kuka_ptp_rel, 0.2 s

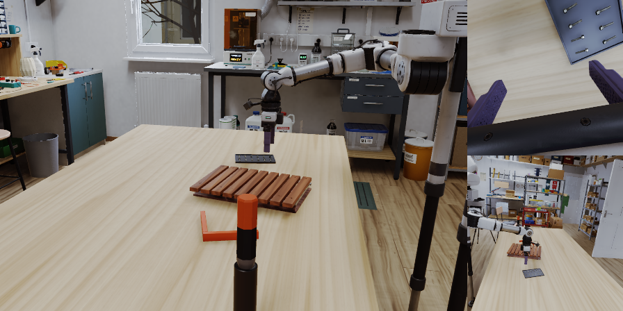R joints 86 94 -103 103 -88 76 20, 645 -285 83, 0 1 -100, -5 -100 -1, 110. Torso joints 653. Base. Camera 547 1205 494, 14 -95 -29, -99 -15 1

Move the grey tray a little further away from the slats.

PTP_REL {A1 -4.88, A2 -1.05, A3 0.26, A4 -9.63, A5 1.07, A6 0.62, A7 -9.04}
GRIP(110.0)
